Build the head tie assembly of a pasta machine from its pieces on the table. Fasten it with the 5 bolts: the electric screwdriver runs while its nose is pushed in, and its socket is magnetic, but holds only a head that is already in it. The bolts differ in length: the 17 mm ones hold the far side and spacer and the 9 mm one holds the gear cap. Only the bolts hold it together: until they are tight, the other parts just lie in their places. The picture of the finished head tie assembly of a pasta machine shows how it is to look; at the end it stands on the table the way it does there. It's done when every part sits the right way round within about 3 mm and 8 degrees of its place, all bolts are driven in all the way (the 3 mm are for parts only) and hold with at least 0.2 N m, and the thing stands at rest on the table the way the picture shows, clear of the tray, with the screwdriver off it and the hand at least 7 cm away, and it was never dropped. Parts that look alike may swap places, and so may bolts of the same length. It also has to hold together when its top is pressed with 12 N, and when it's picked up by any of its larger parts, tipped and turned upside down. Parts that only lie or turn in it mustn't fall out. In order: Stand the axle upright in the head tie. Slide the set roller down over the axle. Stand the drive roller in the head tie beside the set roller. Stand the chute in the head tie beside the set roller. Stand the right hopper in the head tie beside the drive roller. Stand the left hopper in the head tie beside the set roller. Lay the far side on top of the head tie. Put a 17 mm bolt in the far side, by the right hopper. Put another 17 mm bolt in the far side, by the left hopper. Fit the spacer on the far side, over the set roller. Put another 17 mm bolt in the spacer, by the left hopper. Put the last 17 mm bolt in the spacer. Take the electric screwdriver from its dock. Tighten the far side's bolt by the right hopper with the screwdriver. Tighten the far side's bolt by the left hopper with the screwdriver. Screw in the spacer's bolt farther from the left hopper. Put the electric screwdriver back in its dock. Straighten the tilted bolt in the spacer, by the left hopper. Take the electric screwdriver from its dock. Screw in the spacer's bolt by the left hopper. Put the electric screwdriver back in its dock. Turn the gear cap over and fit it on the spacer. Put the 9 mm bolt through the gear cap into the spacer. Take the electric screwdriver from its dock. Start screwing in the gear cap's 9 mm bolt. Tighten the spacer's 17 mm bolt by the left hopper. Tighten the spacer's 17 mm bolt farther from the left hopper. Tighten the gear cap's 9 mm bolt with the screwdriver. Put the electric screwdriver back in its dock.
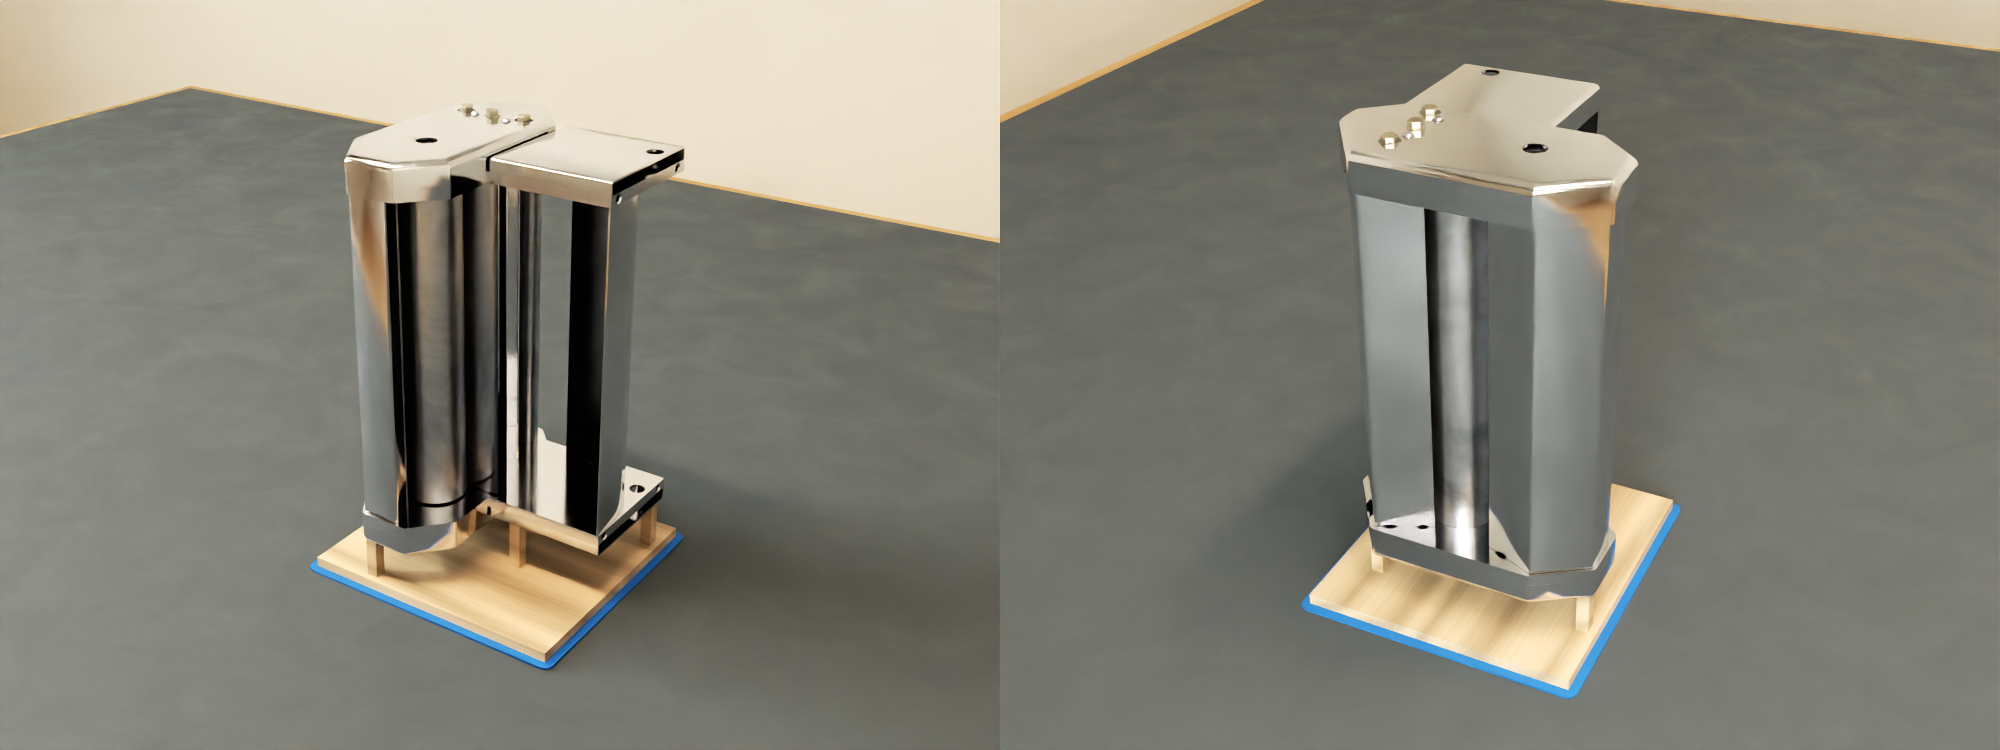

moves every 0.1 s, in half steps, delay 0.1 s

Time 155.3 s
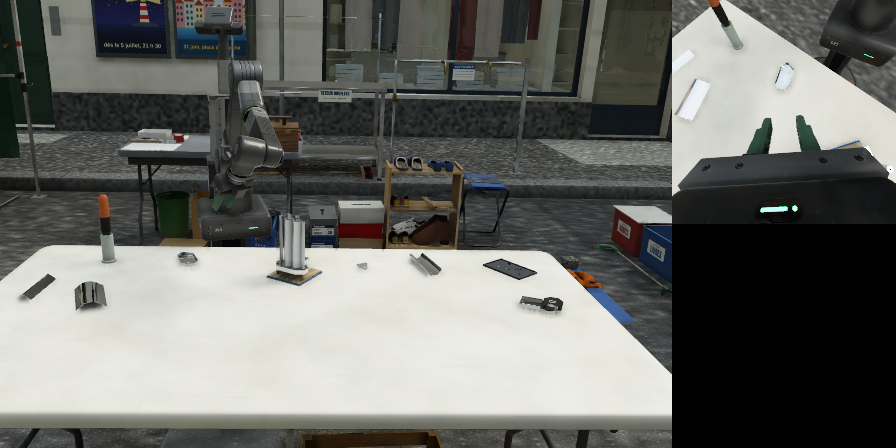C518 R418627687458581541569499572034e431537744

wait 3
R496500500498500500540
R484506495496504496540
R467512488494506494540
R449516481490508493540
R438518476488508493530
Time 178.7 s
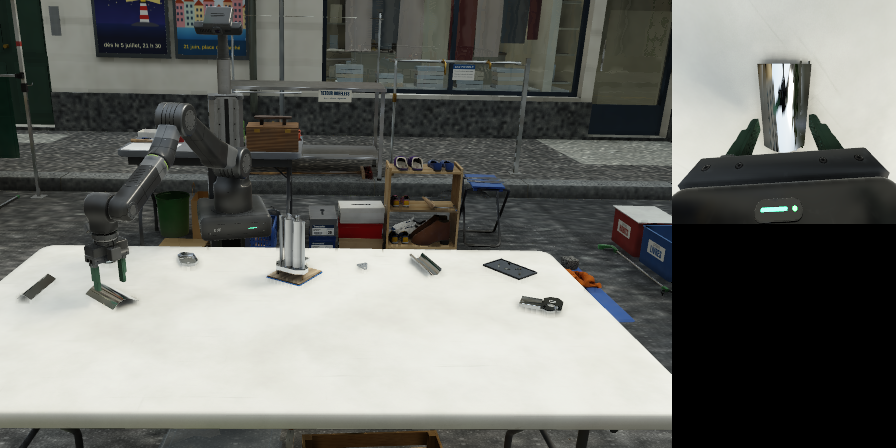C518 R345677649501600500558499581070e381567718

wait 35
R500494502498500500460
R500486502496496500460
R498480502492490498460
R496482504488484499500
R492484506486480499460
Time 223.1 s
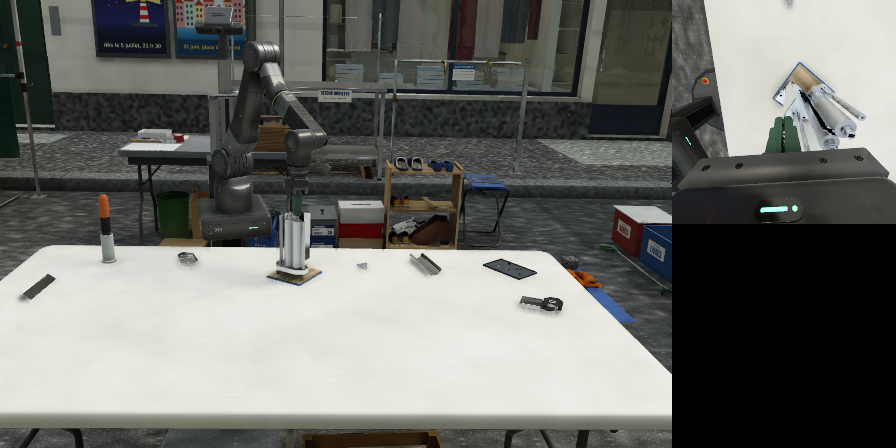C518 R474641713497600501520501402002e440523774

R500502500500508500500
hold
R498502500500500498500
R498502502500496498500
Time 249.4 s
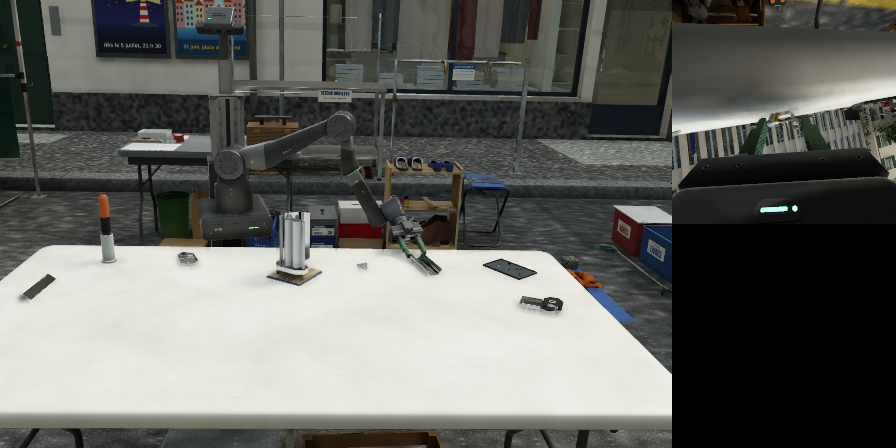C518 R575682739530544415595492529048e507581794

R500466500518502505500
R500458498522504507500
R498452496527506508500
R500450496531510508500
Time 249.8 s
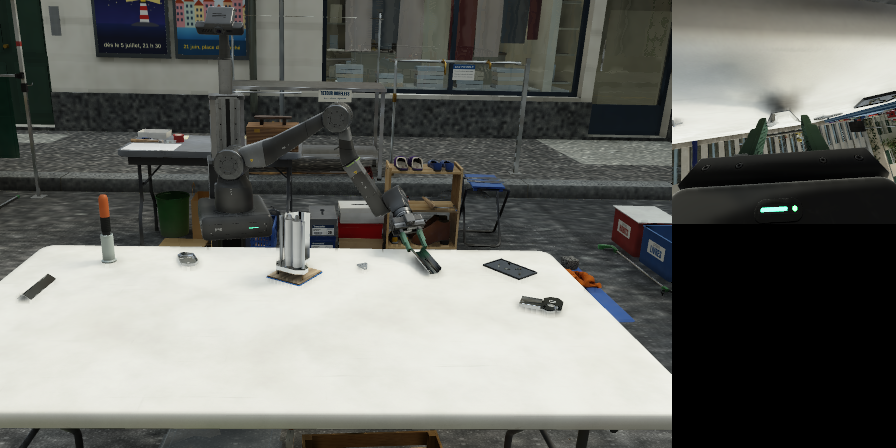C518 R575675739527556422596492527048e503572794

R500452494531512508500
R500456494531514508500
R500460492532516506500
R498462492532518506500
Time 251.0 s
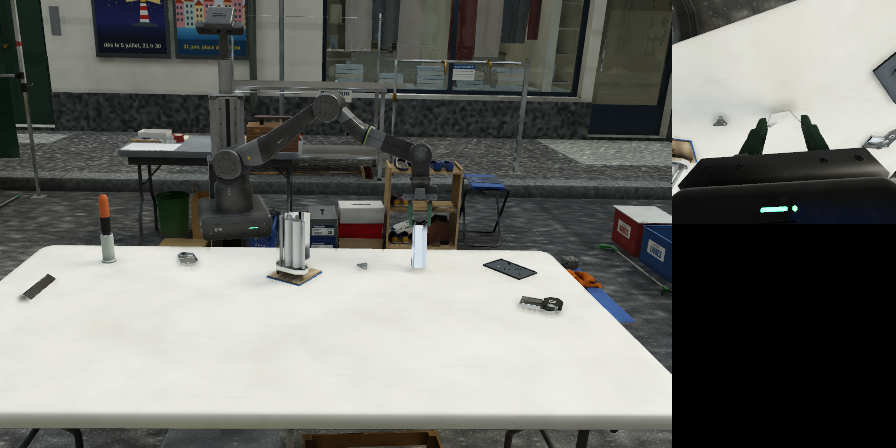C518 R575652732501598478598495481048e496564783

R487480485528522494500
R485482483530522492500
R485484483530522492500
R483486483527522490500
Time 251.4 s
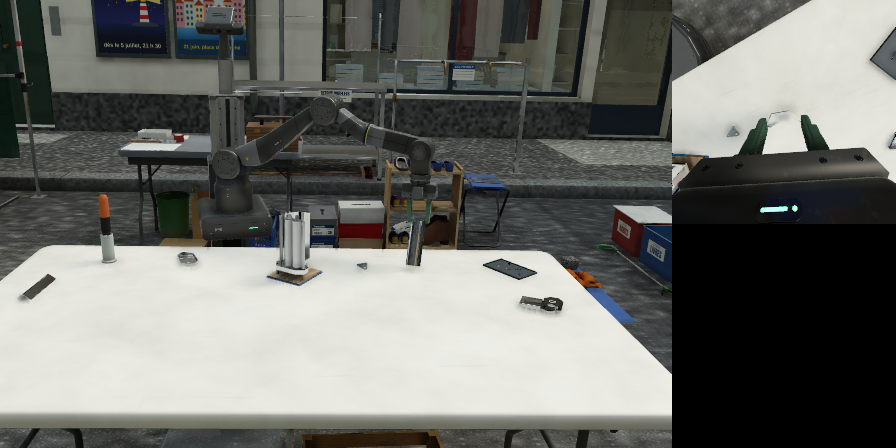C518 R573649729503600497594497466048e494565777

R483488483527522488500
R481488483527522488500
R479488483527522488500
R477490483527520486500
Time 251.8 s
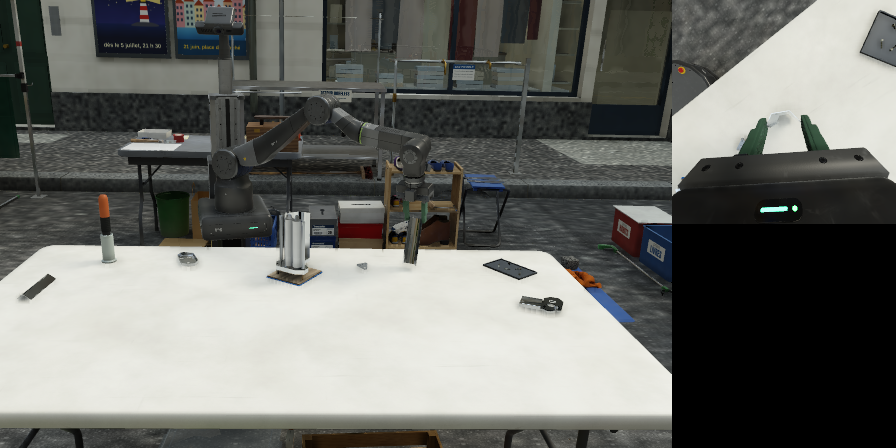C518 R569647725513597519586499449048e489563766

R477492483527520484500
R477494485527520482500
R475496485527518480500
R475500485527516480500
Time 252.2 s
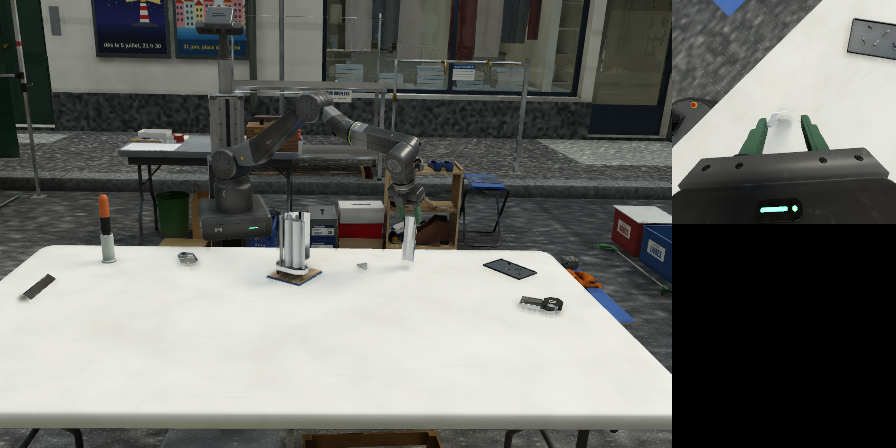C518 R565646721526590534578501438048e484561761

R475504483527514478500
R477510485525512479500
R479514487525510479500
R481516489523506481500
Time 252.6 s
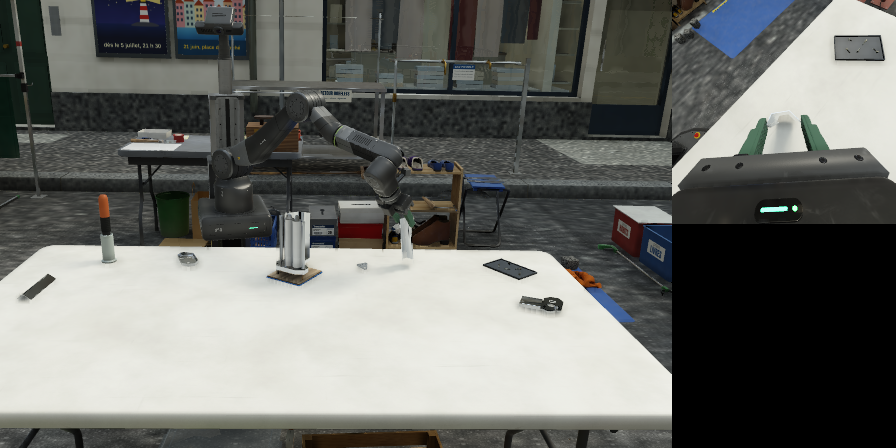C518 R560647718544577546571502430048e477560752

R483516491519504485500
R488514495513502487500
R492510494509502489500
R494506496508500494500
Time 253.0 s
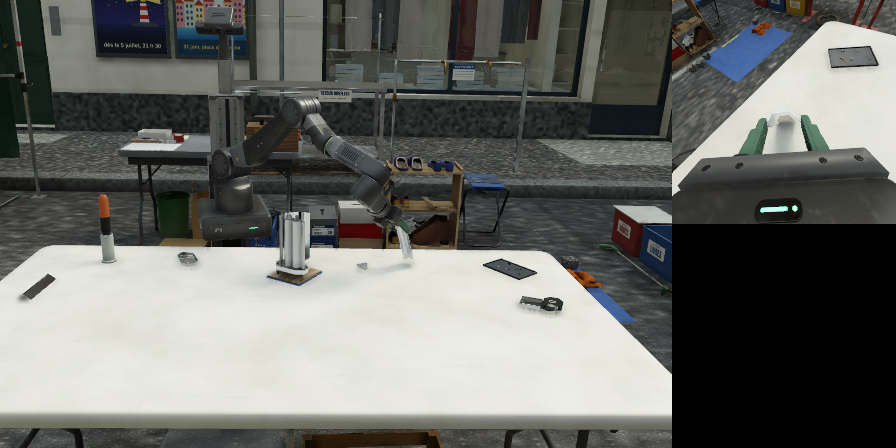C518 R558651716554564555569504427048e474563745

hold
hold
hold
hold
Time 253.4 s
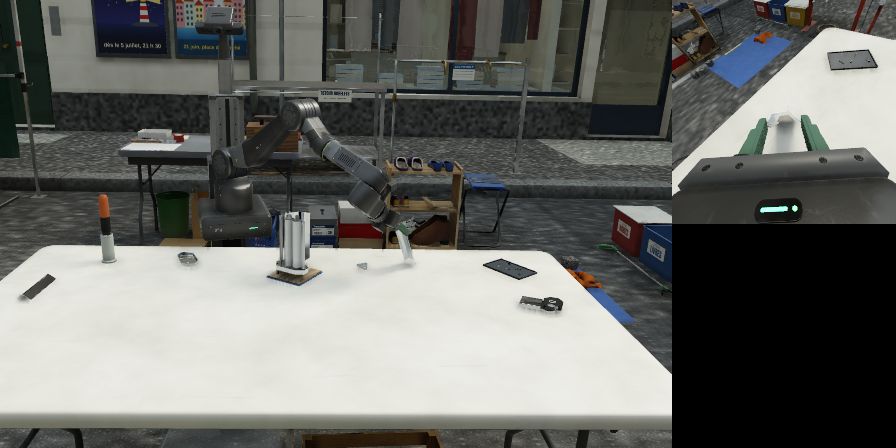C518 R557652715556560557569504427048e474565744

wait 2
R494498500500500498509
R488504493
R479508483
R475514479
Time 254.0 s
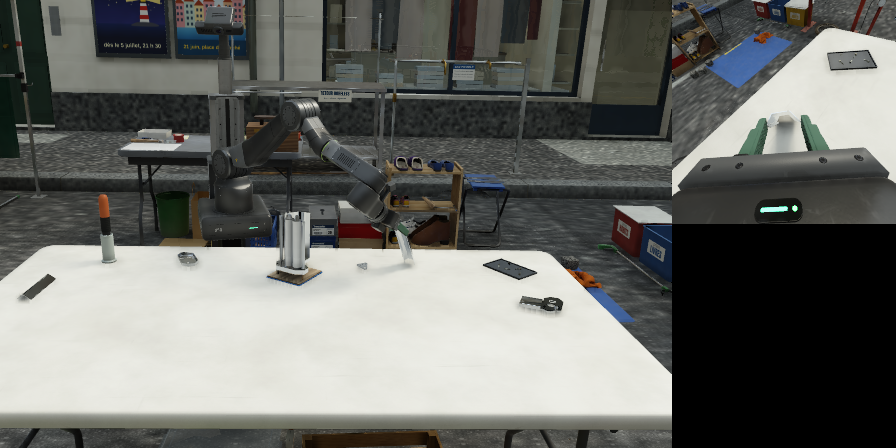C518 R556653714556560557569504427048e473566742

R475518477
R477522477
R479522477498502500500
R479524479498502500509
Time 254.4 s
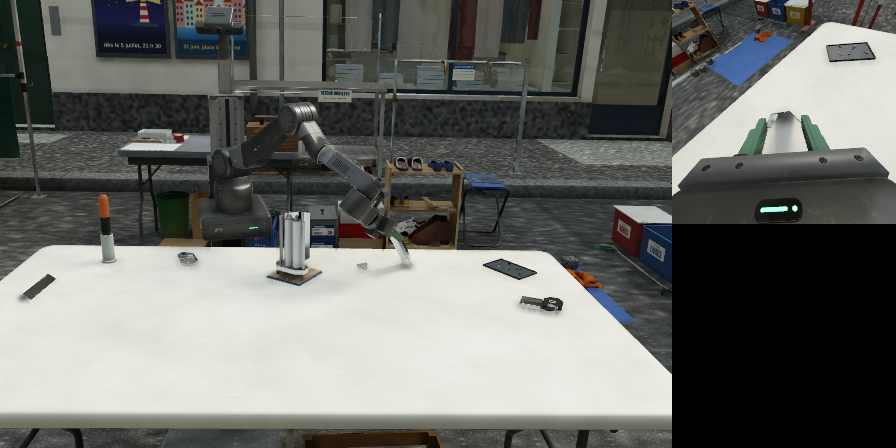C518 R551657709556560557569504427049e472569738

R479526481498500500500
R481528483498500502500
R483528485
R483530487
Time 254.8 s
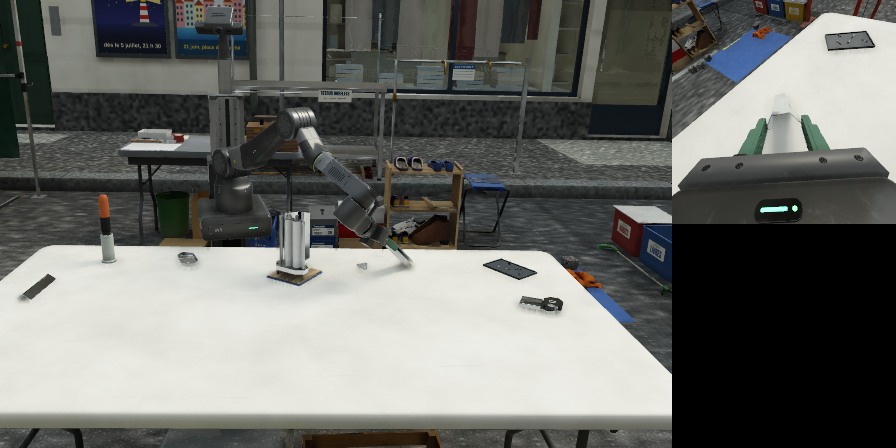C518 R547662705556561556568504427049e471572736

R483532487498500500500
R485534487
R489534489498500500500
R489534491
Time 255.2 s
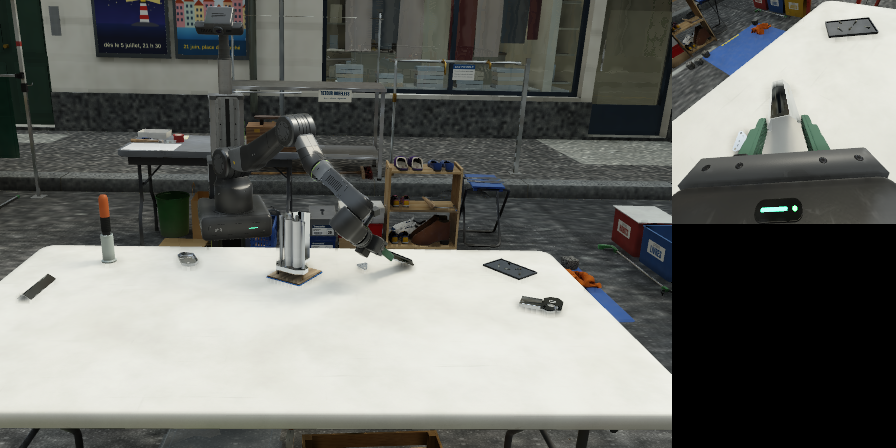C518 R544670701556562556568504427049e471577733

R490532493
R492534494
R492536496
R494530496498500502500
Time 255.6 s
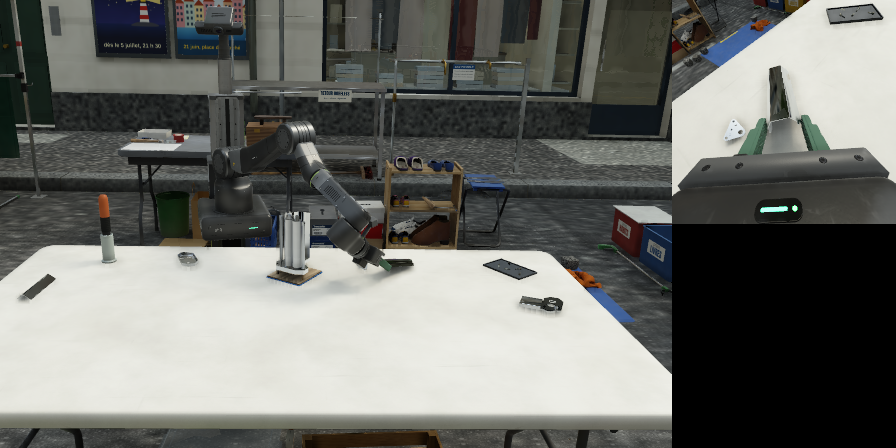C518 R542679699556562555569503427049e471584729

R496522498
R498510500
hold
hold
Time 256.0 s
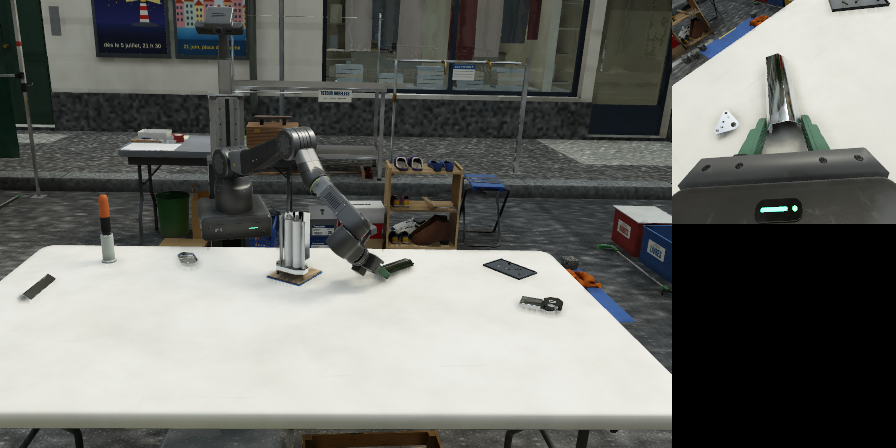C518 R542683699555563555569504427049e472586729

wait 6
R498498502500500498514
R498498502500500498513
hold
hold
hold
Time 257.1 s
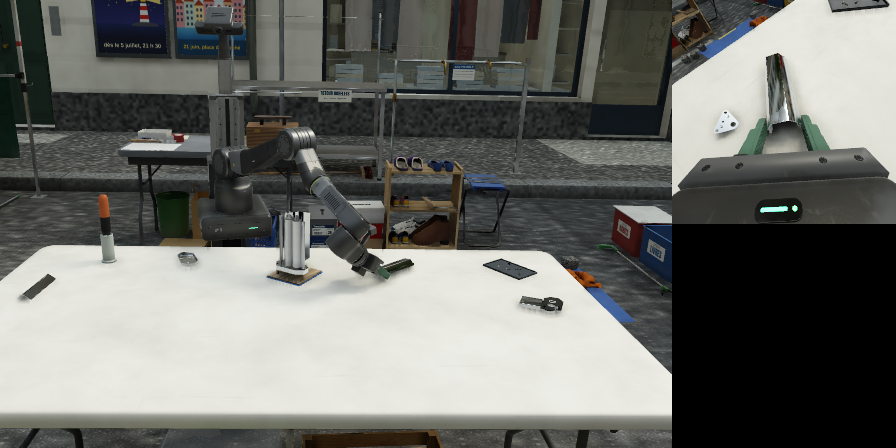C518 R542683699556562555568503427063e472586729

hold
R498494500
R498480500
R496464500500502502460
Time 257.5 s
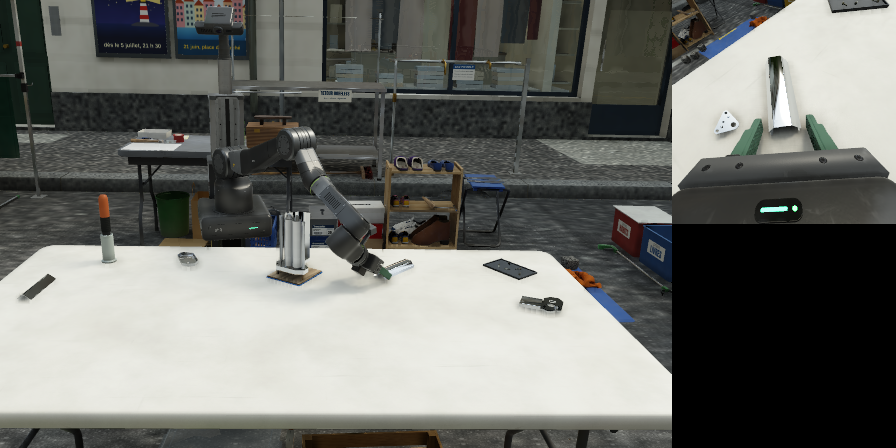C518 R542683699556562555568503427062e472586729

R496460500504504504500
R498464500508508508500
R498476498513514513500
R496484498517516515500
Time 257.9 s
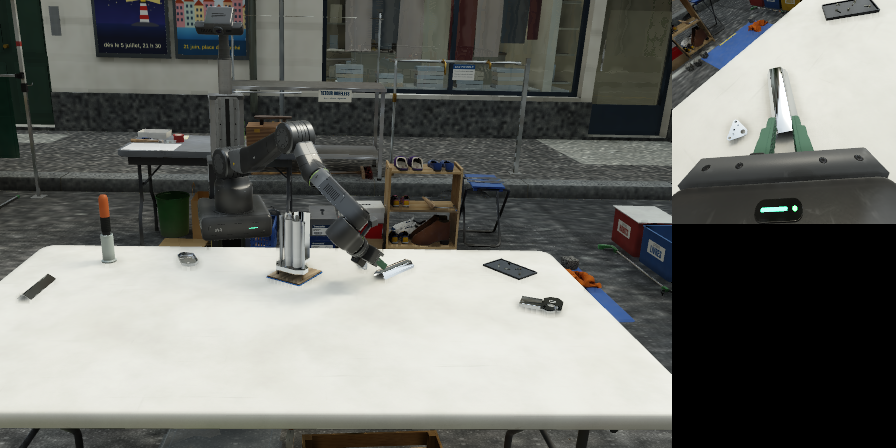C518 R542675699555563555565510424022e470581730

R494488498521518517500
R494488496521520519500
R494488496521522521500
R494490496521522521500
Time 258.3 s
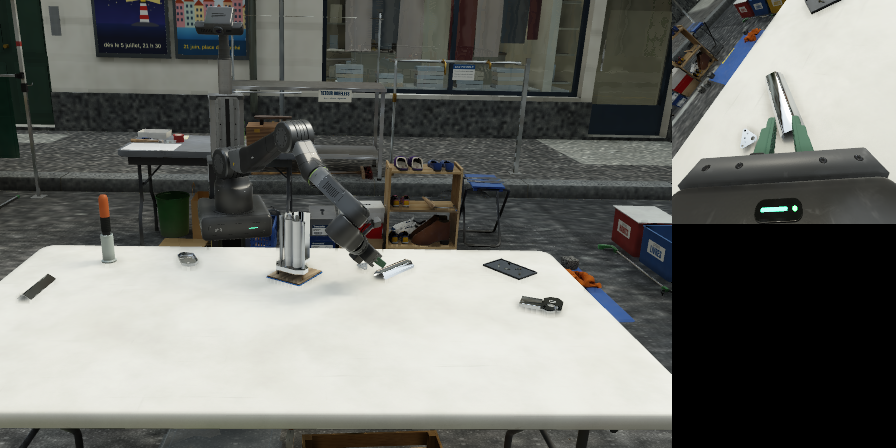C518 R541673698555562557550530419022e470580730

R492490496521520519500
R492490494521520519500
R494490494519520519500
R494490494519520519500
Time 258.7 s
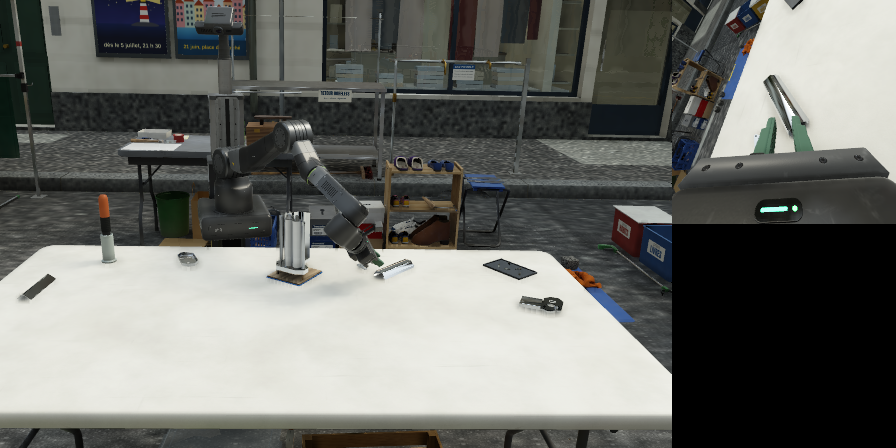C518 R540671696554561558531549419022e469580729

R494488496521520519500
R494490496521522519500
R494492494521522519500
R494490494521520519500
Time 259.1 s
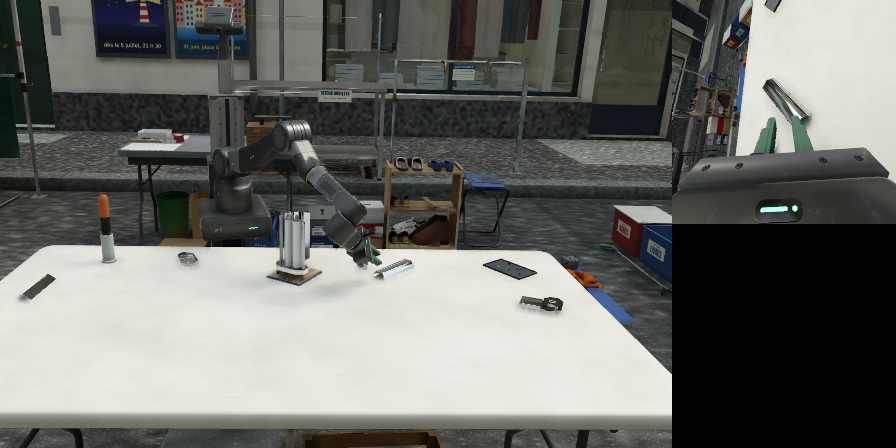C518 R539669695555560559508566425022e468580728

R494492496521520521500
R494492496521520521500
R494492496519520519500
R494492496519520519500
